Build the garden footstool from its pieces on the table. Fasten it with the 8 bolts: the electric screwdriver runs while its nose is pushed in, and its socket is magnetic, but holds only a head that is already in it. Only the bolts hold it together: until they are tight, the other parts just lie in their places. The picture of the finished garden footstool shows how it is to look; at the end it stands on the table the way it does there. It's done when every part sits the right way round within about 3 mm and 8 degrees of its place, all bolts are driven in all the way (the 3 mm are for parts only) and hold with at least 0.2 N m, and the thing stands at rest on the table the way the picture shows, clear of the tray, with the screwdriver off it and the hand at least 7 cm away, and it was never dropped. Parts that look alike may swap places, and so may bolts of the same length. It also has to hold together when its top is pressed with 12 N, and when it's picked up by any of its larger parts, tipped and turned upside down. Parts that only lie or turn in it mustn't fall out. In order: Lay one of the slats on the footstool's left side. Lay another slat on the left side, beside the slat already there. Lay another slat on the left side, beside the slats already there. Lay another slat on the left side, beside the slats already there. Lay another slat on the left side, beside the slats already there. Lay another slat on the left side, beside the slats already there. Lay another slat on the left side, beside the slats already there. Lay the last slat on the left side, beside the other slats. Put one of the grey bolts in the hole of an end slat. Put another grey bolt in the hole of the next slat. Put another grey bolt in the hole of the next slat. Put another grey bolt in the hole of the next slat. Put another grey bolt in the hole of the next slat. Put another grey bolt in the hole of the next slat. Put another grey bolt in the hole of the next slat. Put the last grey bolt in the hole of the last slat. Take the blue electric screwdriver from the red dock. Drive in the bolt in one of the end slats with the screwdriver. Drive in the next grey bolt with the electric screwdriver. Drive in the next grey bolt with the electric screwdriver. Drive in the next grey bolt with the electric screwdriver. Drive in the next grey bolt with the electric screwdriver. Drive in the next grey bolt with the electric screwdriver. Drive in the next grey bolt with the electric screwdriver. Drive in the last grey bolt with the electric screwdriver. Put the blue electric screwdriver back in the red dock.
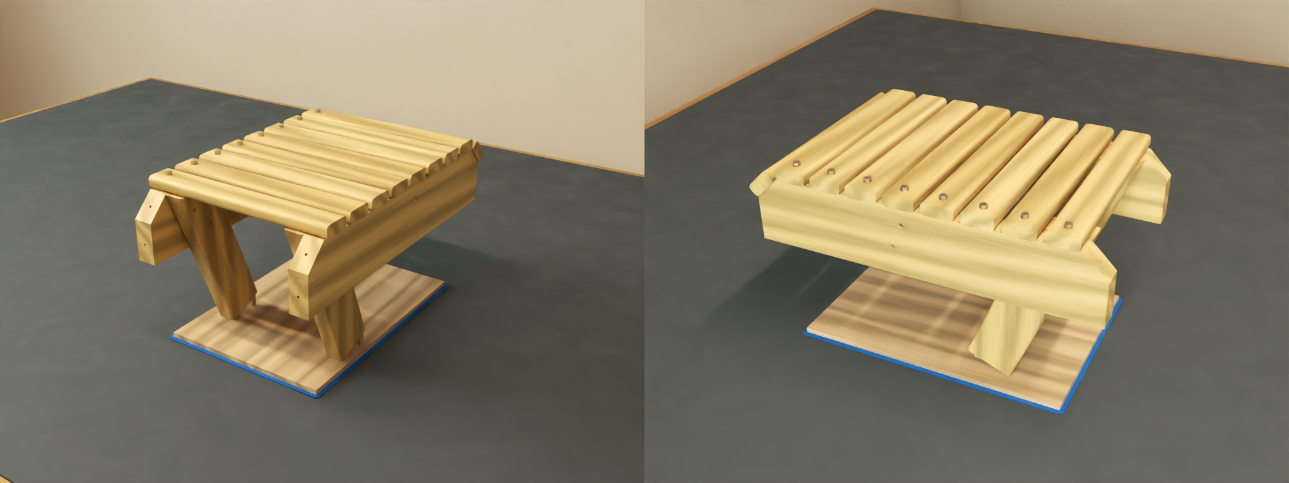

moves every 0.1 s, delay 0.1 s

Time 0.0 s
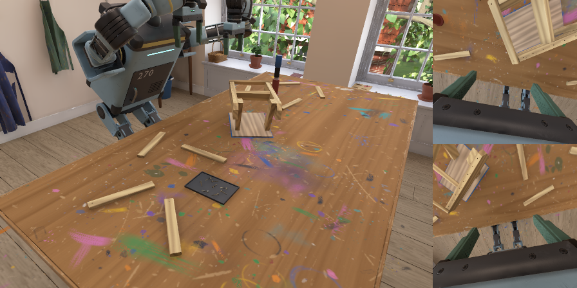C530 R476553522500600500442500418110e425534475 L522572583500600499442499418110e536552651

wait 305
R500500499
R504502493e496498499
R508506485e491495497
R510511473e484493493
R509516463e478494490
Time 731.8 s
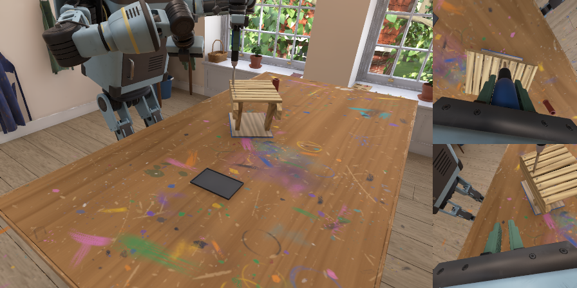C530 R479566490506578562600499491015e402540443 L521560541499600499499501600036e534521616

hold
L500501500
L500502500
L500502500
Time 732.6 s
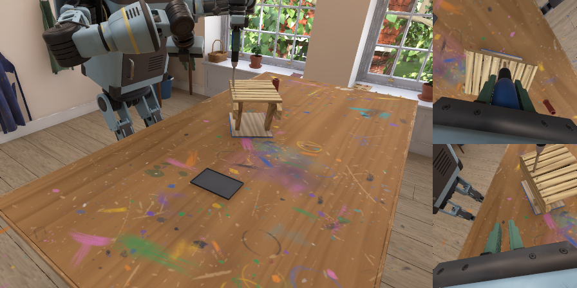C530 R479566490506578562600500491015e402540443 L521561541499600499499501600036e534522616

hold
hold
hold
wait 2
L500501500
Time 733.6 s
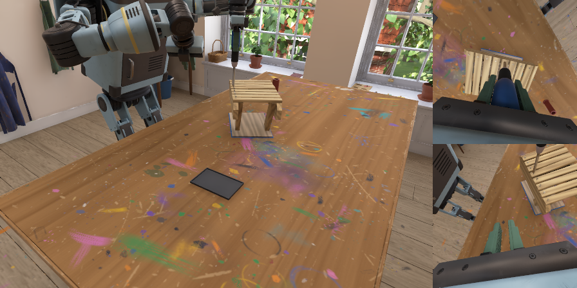C530 R479566490506578562600499491015e402540443 L521561542499600499499501600036e534522616

hold
hold
hold
hold
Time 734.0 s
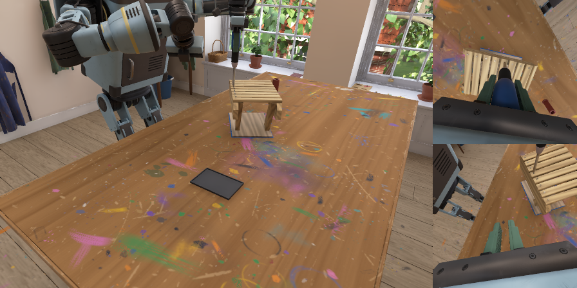C530 R479566490506578562600499491015e402540443 L521561542500600500499500600036e534522616

hold
L499502500500500501500
hold
hold
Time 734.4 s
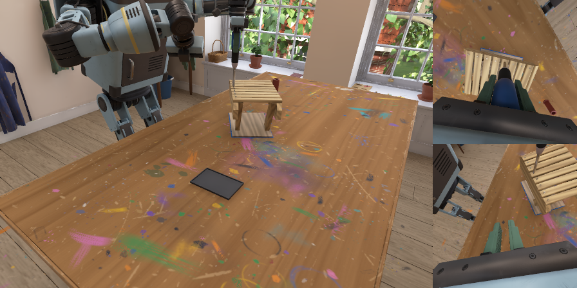C530 R479566490506578562600499491015e402540443 L521562542500600499499501600036e534522616

hold
hold
L499503500
L499504500
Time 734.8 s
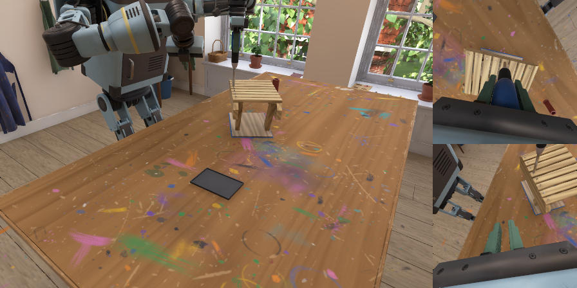C530 R479566490506578562600499491015e402540443 L521562542500600499499501600036e534522616

hold
L500505500
hold
hold
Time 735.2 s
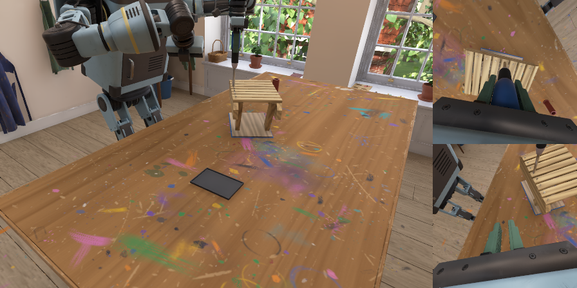C530 R479566490506578562600499491015e402540443 L521562542500600499499501600036e534523616

L499505500
hold
hold
L499505500
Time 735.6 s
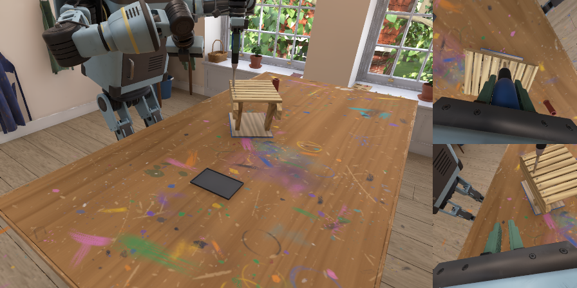C530 R479566490506578562600499491015e402540443 L521562542500600499498501600036e534523616

hold
hold
L500505500
hold
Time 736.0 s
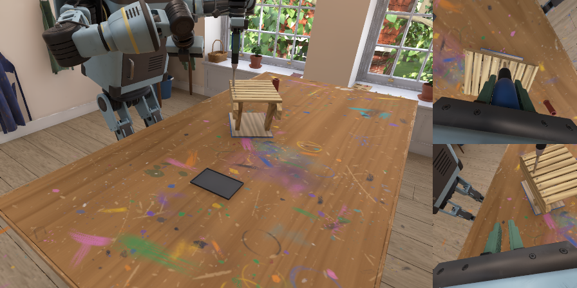C530 R479566490506578562600499491015e402540443 L521562542500600499499501600036e534523616

L499505500
L499505500
L499506500
hold
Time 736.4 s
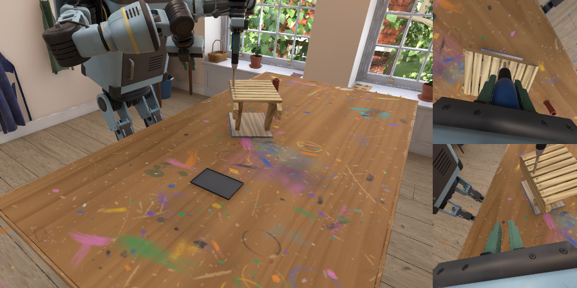C530 R479566490506578562600499491015e402540443 L521563542500600499499501600036e534523616

hold
hold
hold
hold
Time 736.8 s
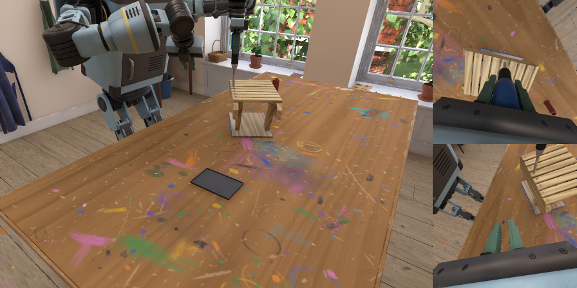C530 R479566490506578562600499491015e402540443 L521563542500600499499501600036e534523616

hold
L500506500
hold
hold
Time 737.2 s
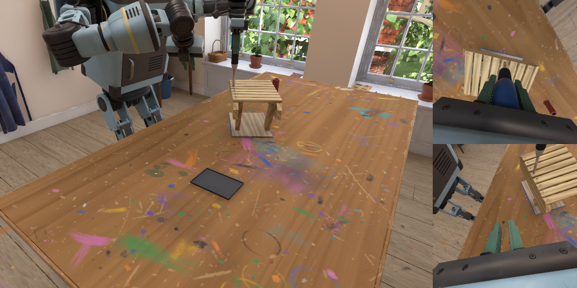C530 R479566490506578562600499491015e402540443 L521563542500600499499501600036e534523616

hold
hold
hold
L499505500
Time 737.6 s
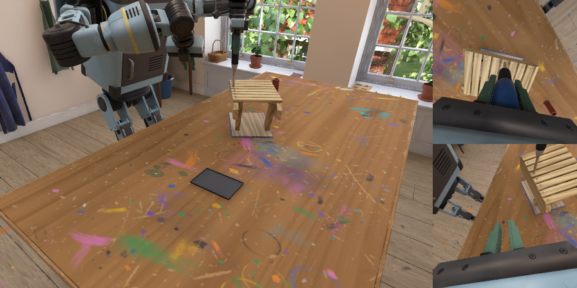C530 R479566490506578562600499491015e402540443 L521563541500600499499501600036e534523616

L499506500
hold
hold
hold
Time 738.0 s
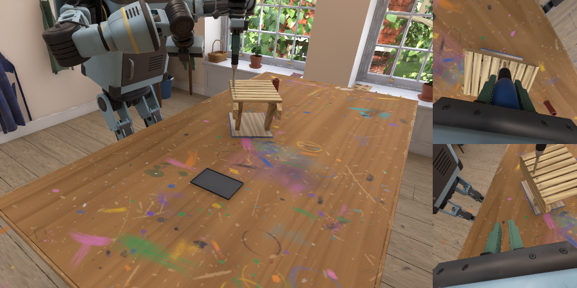C530 R479566490506578562600499491015e402540443 L521563542500600499499501600036e534523616

hold
hold
hold
L499506500
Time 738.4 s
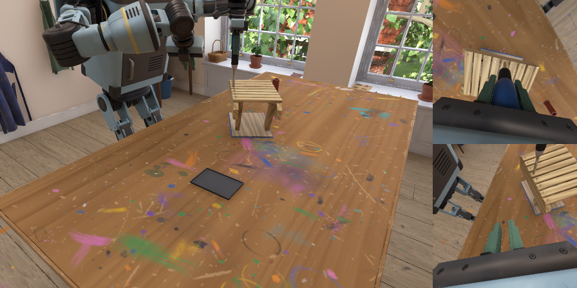C530 R479566490506578562600499491015e402540443 L521564541500600499499501600036e534523616

hold
hold
hold
hold
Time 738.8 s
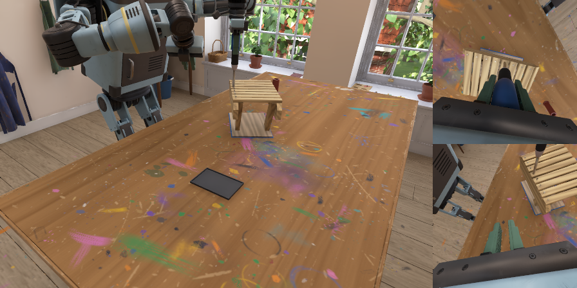C530 R479566490506578562600499491015e402540443 L521564541500600499498501600036e534523616

hold
hold
L500506500
hold
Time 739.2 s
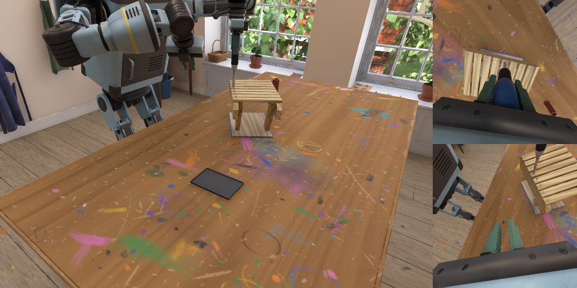C530 R479566490506578562600499491015e402540443 L521564541500600499498501600036e534523616

hold
hold
hold
Le494577478
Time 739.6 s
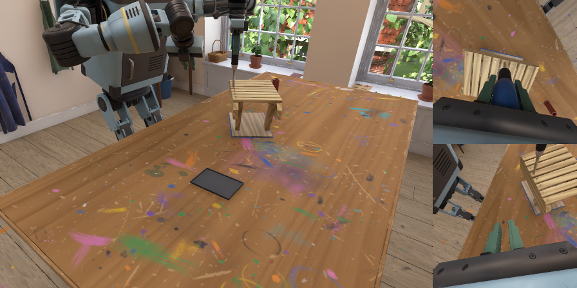C530 R479566490506578562600499491015e402540443 L521564541500600499499501600036e534523616

hold
hold
L502501501
L500495500e501494501
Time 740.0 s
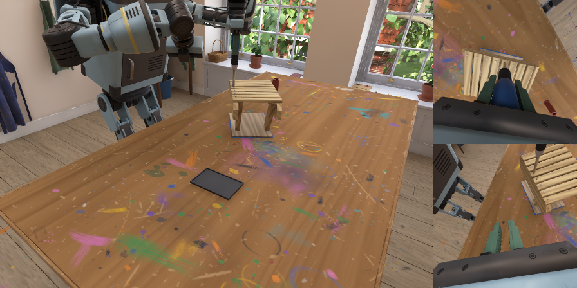C530 R479566490506578562600499491015e402540443 L521564541499600499498501600036e533542610

L499491500
L500488500e501488500
L500488498
L500493496e500488498
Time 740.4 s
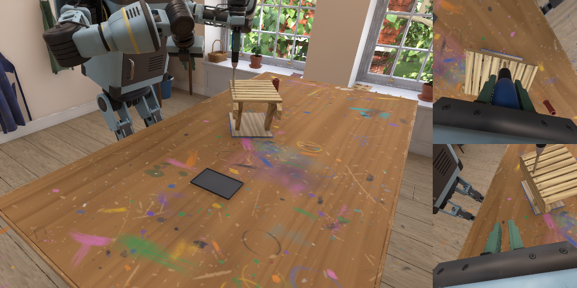C530 R479566490506578562600499491015e402539443 L521560541499600499498501600036e533537610

L500497492
L501497488e499489492
L501499486e499489490
L501498486500499500500e499489491
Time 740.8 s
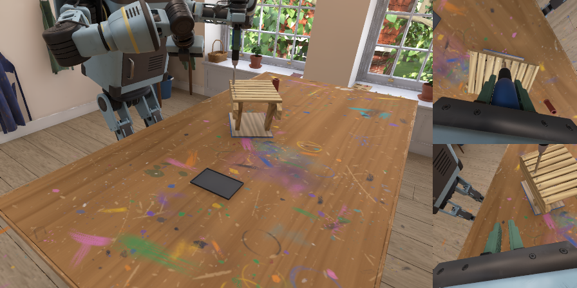C530 R479566490506578562600500491015e402540443 L521558537499600499499501600036e533533607

L501499489
L501500493e499492496
L501501497
hold
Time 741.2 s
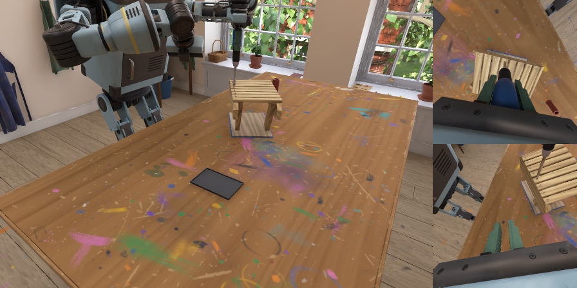C530 R479566490506578562600499491015e402540443 L522559533499600500498500600036e533530605

L500500500
hold
hold
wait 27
L499500500e500495502
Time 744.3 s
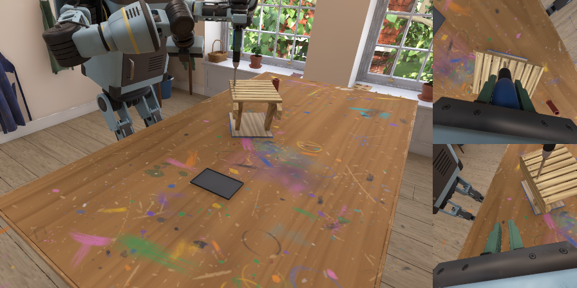C530 R479566490506578562600499491015e402540443 L522559533499600499498501600036e533530605

L498502500500501501500
Le501493503
L499503500
L500501500e500492503
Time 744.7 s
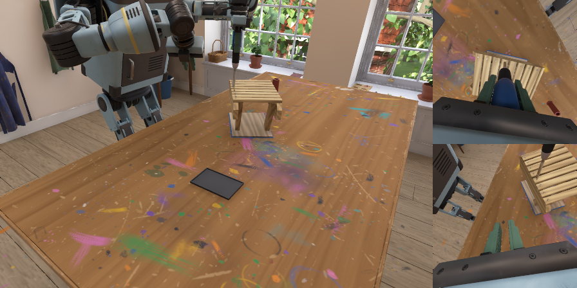C530 R479566490506578562600500491015e402540443 L521560533498600499499500600036e533528606

hold
Le500502499
hold
hold
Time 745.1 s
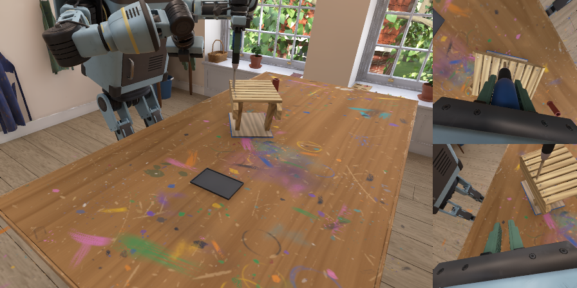C530 R479566490506578562600500491015e402540443 L521560533498600499499500600036e533528606

hold
hold
hold
hold
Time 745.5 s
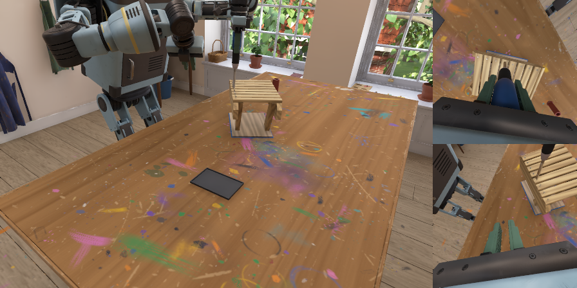C530 R479566490506578562600499491015e402540443 L521560533498600499499501600036e533528606

hold
hold
hold
L500498500500499499500e500495501
L500497500
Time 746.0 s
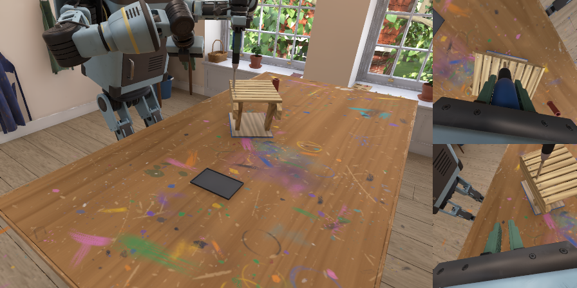C530 R479566490506578562600499491015e402540443 L521560533498600499498501600036e533527606

L500498501500500499500e500491502
Le500490503
L500499500
L500500500e500493502
